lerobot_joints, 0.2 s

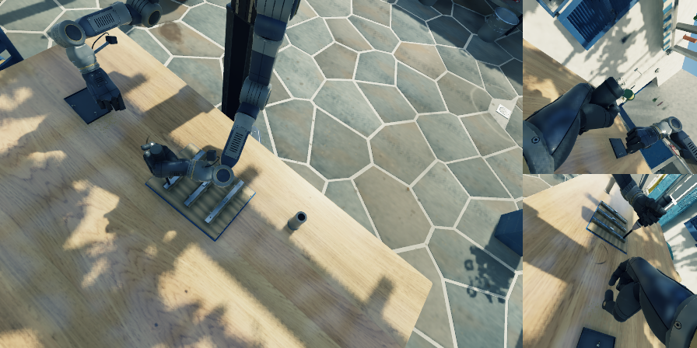R joints 41 20 -49 86 51 -88 -71, 431 -118 94, 0 0 -100, 14 99 0, 1, tips 17 35 107, 18 60 108, 6 43 74, -10 40 66, -21 39 60. L joints 26 13 -4 60 101 -83 -23, 490 129 194, -9 -100 5, -99 8 -13, 0, tips 36 -65 102, 20 -35 71, 5 -34 71, -9 -30 67, -21 -29 66. Torso joints 659. Base. Camera 662 555 907, -42 -15 -89, -63 76 17
{"right_j1.pos": 40.7, "right_j2.pos": 20.4, "right_j3.pos": -48.7, "right_j4.pos": 85.9, "right_j5.pos": 50.6, "right_j6.pos": -87.5, "right_j7.pos": -71.4, "right_grip.pos": 1, "right_thumb_x.pos": 17.2, "right_thumb_y.pos": 35.3, "right_thumb_z.pos": 106.6, "right_index_x.pos": 18.4, "right_index_y.pos": 59.6, "right_index_z.pos": 107.9, "right_middle_x.pos": 6.4, "right_middle_y.pos": 43.3, "right_middle_z.pos": 73.8, "right_ring_x.pos": -9.7, "right_ring_y.pos": 40.3, "right_ring_z.pos": 65.7, "right_little_x.pos": -21.4, "right_little_y.pos": 39.4, "right_little_z.pos": 59.5, "left_j1.pos": 26.0, "left_j2.pos": 13.5, "left_j3.pos": -4.3, "left_j4.pos": 59.7, "left_j5.pos": 100.6, "left_j6.pos": -82.7, "left_j7.pos": -22.7, "left_grip.pos": 0, "left_thumb_x.pos": 36.2, "left_thumb_y.pos": -65.3, "left_thumb_z.pos": 102.1, "left_index_x.pos": 19.7, "left_index_y.pos": -35.4, "left_index_z.pos": 71.3, "left_middle_x.pos": 5.4, "left_middle_y.pos": -33.8, "left_middle_z.pos": 71.0, "left_ring_x.pos": -8.9, "left_ring_y.pos": -29.6, "left_ring_z.pos": 67.2, "left_little_x.pos": -20.9, "left_little_y.pos": -28.6, "left_little_z.pos": 65.6, "t1.pos": 659.5, "forward.pos": 0.0, "left.pos": 0.0, "turn_left.pos": 0.0}

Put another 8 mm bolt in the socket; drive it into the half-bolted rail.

{"right_j1.pos": 40.5, "right_j2.pos": 20.5, "right_j3.pos": -48.6, "right_j4.pos": 85.8, "right_j5.pos": 50.6, "right_j6.pos": -87.5, "right_j7.pos": -71.3, "right_grip.pos": 1, "right_thumb_x.pos": 17.2, "right_thumb_y.pos": 35.3, "right_thumb_z.pos": 106.6, "right_index_x.pos": 18.4, "right_index_y.pos": 59.5, "right_index_z.pos": 107.8, "right_middle_x.pos": 6.4, "right_middle_y.pos": 43.4, "right_middle_z.pos": 74.0, "right_ring_x.pos": -9.6, "right_ring_y.pos": 40.0, "right_ring_z.pos": 65.2, "right_little_x.pos": -21.3, "right_little_y.pos": 39.4, "right_little_z.pos": 59.6, "left_j1.pos": 25.8, "left_j2.pos": 13.8, "left_j3.pos": -4.3, "left_j4.pos": 58.4, "left_j5.pos": 101.3, "left_j6.pos": -83.0, "left_j7.pos": -23.5, "left_grip.pos": 0, "left_thumb_x.pos": 33.4, "left_thumb_y.pos": -72.4, "left_thumb_z.pos": 97.9, "left_index_x.pos": 21.4, "left_index_y.pos": -43.3, "left_index_z.pos": 56.4, "left_middle_x.pos": 5.3, "left_middle_y.pos": -42.9, "left_middle_z.pos": 57.1, "left_ring_x.pos": -10.3, "left_ring_y.pos": -40.6, "left_ring_z.pos": 52.1, "left_little_x.pos": -22.0, "left_little_y.pos": -40.5, "left_little_z.pos": 45.5, "t1.pos": 659.1, "forward.pos": 0.0, "left.pos": 0.0, "turn_left.pos": 0.0}
